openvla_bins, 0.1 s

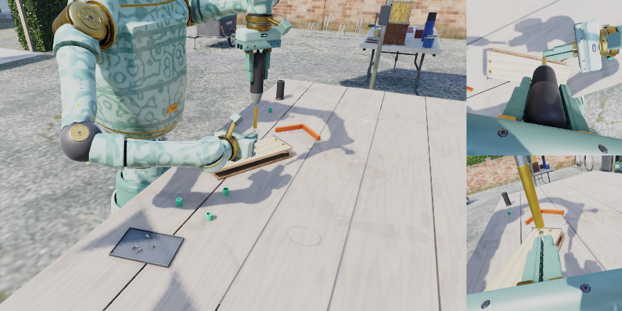R 57 -56 988, 55 -26 79, 83 27 -49, 2. L 64 -216 910, -1 88 48, -88 23 -42, 36. Base. Camera 577, 0 -88 -48

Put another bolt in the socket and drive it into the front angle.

128 128 128 128 128 128 0 128 129 128 128 128 128 60 128 128 128
